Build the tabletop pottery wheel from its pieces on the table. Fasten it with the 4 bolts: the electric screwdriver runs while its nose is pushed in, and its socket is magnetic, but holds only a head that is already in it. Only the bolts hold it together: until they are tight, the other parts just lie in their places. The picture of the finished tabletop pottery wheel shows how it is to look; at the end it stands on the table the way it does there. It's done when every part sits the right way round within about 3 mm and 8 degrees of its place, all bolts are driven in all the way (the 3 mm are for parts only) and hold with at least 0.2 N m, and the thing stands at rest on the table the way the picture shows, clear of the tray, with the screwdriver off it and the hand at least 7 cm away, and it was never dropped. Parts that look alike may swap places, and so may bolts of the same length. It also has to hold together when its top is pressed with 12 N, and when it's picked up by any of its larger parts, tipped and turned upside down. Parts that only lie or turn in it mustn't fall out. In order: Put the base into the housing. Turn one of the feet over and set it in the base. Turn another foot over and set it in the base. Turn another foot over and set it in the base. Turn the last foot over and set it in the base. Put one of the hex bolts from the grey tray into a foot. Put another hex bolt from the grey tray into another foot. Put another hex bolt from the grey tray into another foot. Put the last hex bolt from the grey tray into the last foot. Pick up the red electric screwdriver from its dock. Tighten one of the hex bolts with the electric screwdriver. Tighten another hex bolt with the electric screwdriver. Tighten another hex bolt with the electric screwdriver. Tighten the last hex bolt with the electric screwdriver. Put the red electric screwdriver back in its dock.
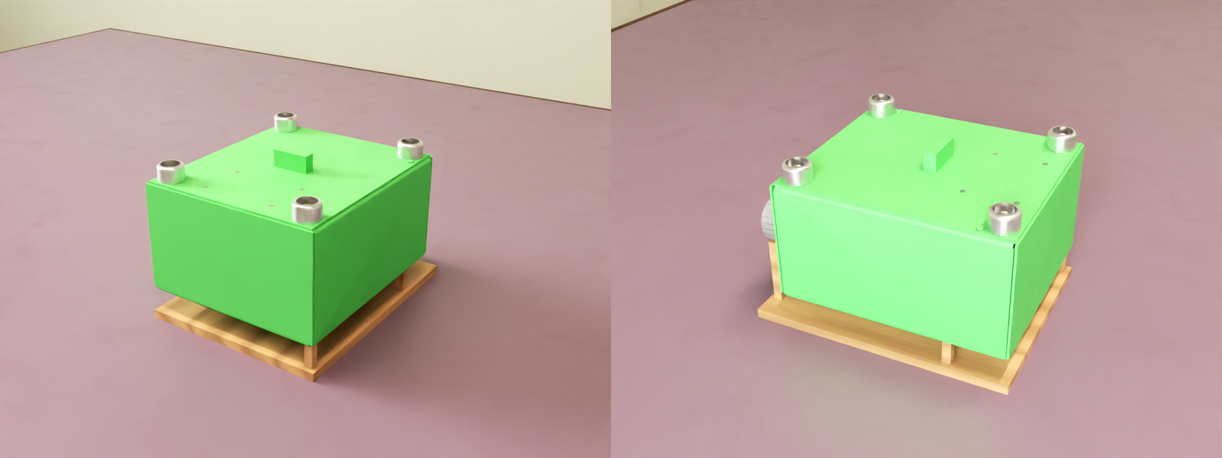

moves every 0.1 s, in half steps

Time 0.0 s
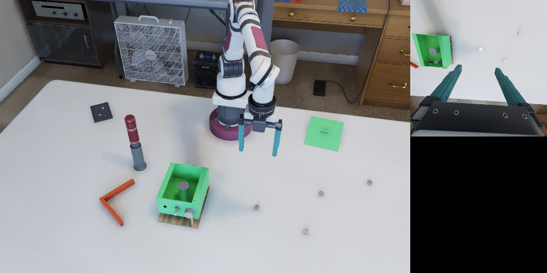C543 R531690439499600501597501476080

hold
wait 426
R503502503
R507504511500496500500
R517510524501490498500
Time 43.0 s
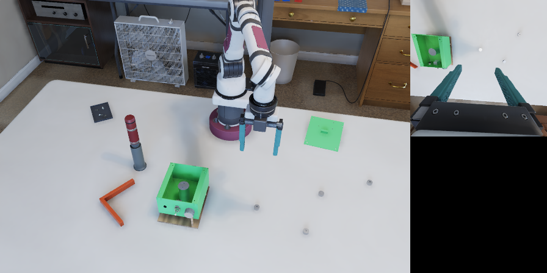C543 R531690440499600501597501477080

R531520538501482498500
R542528549503476497500
R554534564504470495500
R560538572502466494460
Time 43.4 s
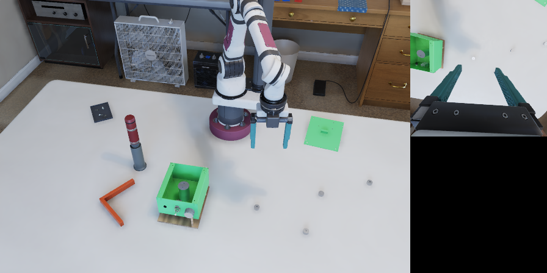C543 R542697452501600502600499498080

R562538573501466496460
R562538573504466495460
R563540571504466495460
R563542571504466495466
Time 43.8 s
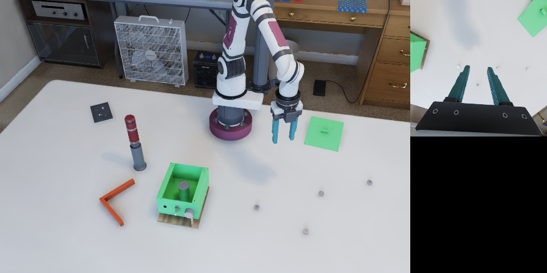C543 R555706468503600503597496523034

R563540571505466494500
R565540573505466494500
R565542573505466494500
R565542573503466493500
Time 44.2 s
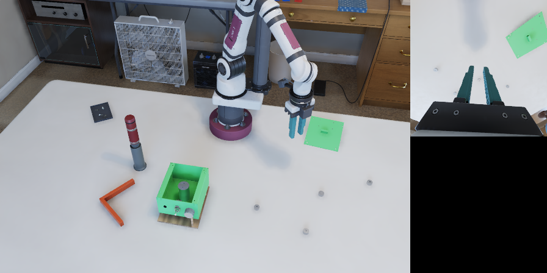C543 R569715483505600507588493546022

R564542574503466493500
R564542574504466495500
R564544574504466495500
R564546574503466493500
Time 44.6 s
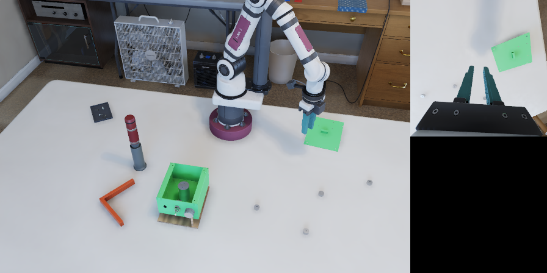C543 R582724499505599509573490567022

R563546571503466493500
R563546571505466494500
R563548571505466494500
R563548569503468493500
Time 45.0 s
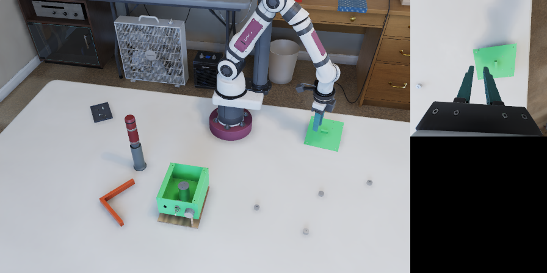C543 R595735514505599513554487583022

R557546564503470493500
R550542556505474494500
R542536544504480495500
R532532531503484497500
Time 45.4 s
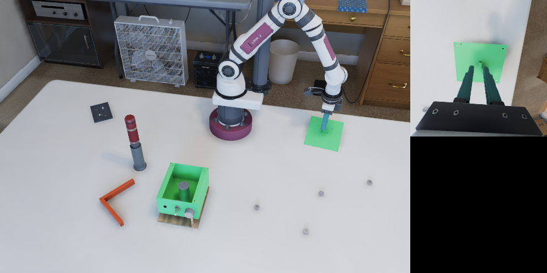C543 R605744525505599515538484591022

R517526517
R507520503
R503512500
hold
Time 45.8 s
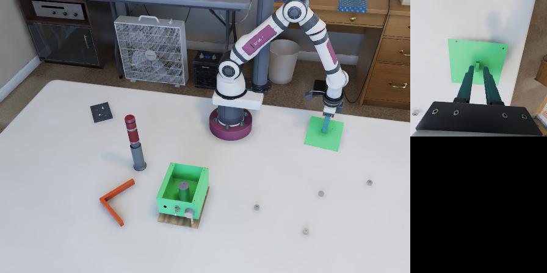C543 R606747526505599516536483592022

R500500500
hold
hold
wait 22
R500508500
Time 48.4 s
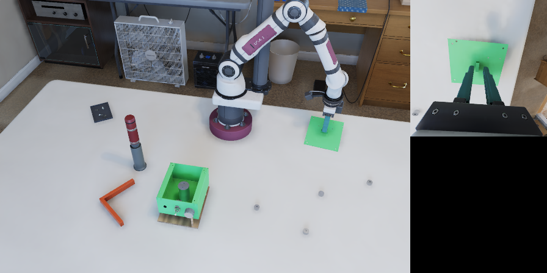C543 R606747526505599516536483592022

R501520498
R501524498
R501522498
R500516500500500497500
